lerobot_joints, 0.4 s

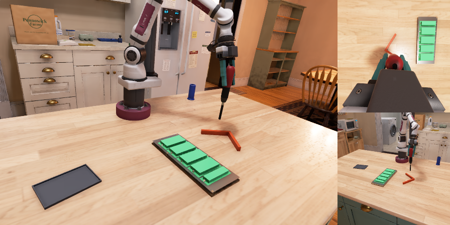R joints -40 14 104 -33 57 40, 357 229 239, 33 -3 -94, -8 -100 0, 34. Camera 863 -447 431, -73 56 -39, 58 81 9
{"j1.pos": -40.5, "j2.pos": 13.8, "j3.pos": 104.4, "j4.pos": -33.2, "j5.pos": 56.9, "j6.pos": 40.2, "grip.pos": 43}

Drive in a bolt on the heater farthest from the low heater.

{"j1.pos": -25.0, "j2.pos": 6.2, "j3.pos": 116.3, "j4.pos": -26.0, "j5.pos": 47.0, "j6.pos": 23.3, "grip.pos": 0}
